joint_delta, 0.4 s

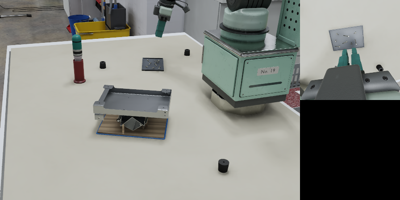R joints 97 42 28 120 -25 17 -37, 154 -443 141, 21 -6 -98, -27 -96 1, 12. Camera 674 1009 591, -28 -85 -45, -95 31 2

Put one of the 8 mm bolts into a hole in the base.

R595558545587490300464500
